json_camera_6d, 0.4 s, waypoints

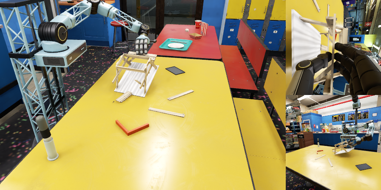R -6 -298 1579, -5 77 -64, -16 -64 -75, 1, tips 0 -14 176, 30 10 178, 0 10 179, -30 11 178. Base. Camera 729, -1 -87 -49
{"arm": {"position": [-0.006, -0.298, 1.579], "rotation": [0.986, -0.059, -0.155, -0.157, -0.637, -0.755], "gripper": 0.001, "thumb": [0.000, -0.014, 0.176], "index": [0.030, 0.010, 0.178], "middle": [0.000, 0.010, 0.179], "ring": [-0.030, 0.011, 0.178]}, "base": [0.000, 0.000, 0.000]}

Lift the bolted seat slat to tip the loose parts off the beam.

{"arm": {"position": [0.003, -0.306, 1.598], "rotation": [0.987, -0.053, -0.151, -0.150, -0.641, -0.753], "gripper": 0.000, "thumb": [0.000, -0.002, 0.171], "index": [0.030, 0.004, 0.176], "middle": [0.000, 0.004, 0.176], "ring": [-0.030, 0.007, 0.176]}, "base": [0.000, 0.000, 0.000]}
